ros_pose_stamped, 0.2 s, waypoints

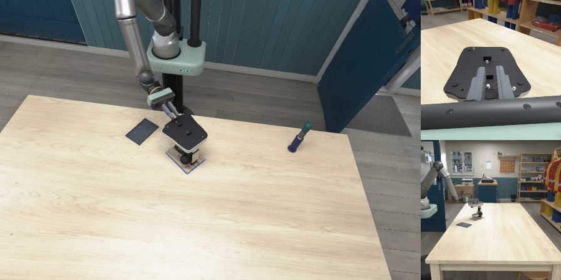R 563 127 1002, 70 68 -24, 71 -69 13, 15. Base. Camera 1221 251 1788, -57 4 -82, -7 99 9
pose: {position: {x: 0.5628, y: 0.1267, z: 1.0020}, orientation: {x: -0.707, y: -0.343, z: -0.587, w: 0.196}}
gripper: {position: 0.0150}
base: {forward: 0.0000, left: 0.0000, turn_left: 0.000}

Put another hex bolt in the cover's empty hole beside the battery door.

pose: {position: {x: 0.5589, y: 0.1100, z: 1.0112}, orientation: {x: -0.682, y: -0.453, z: -0.565, w: 0.108}}
gripper: {position: 0.0120}
base: {forward: 0.0000, left: 0.0001, turn_left: 0.000}
